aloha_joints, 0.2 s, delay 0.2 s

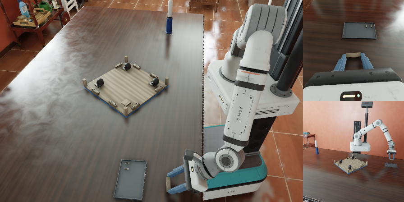R joints -61 50 99 -72 44 129, 476 454 37, 68 -15 -72, -16 -99 5, 46. Torso joints 455. Base. Camera 612 829 776, -13 -72 -68, -99 17 0
[-1.072, 0.869, 1.724, -1.265, 0.775, 2.260, 0.42, 0.455, 0.000, 0.000, 0.000]

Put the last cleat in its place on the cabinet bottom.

[-0.942, 0.845, 1.733, -1.264, 0.743, 1.877, 0.36, 0.455, 0.000, 0.000, 0.000]
